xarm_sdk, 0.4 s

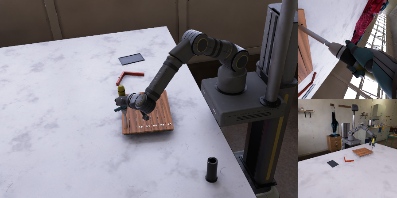R 569 22 939, -18 -91 -38, 98 -17 -5, 0, tips 57 80 66, 17 26 62, 4 23 52. Base. Camera 614 1220 1802, -10 -80 -59, -98 17 -6
arm.set_servo_cartesian([569.4, 22.0, 939.0, -172.8, 67.4, 86.8])
arm.set_gripper_position(0)
arm.move_thumb(56.5, 79.9, 65.5)
arm.move_index(17.4, 25.9, 61.9)
arm.move_middle(4.1, 22.8, 51.9)
base.move(0.0, 0.0, 0.0)

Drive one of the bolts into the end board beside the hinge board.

arm.set_servo_cartesian([568.0, 22.5, 936.8, -173.1, 67.0, 86.6])
arm.move_thumb(54.5, 80.3, 66.6)
arm.move_index(17.9, 24.7, 57.2)
arm.move_middle(4.4, 26.6, 48.9)
base.move(0.0, 0.1, 0.0)
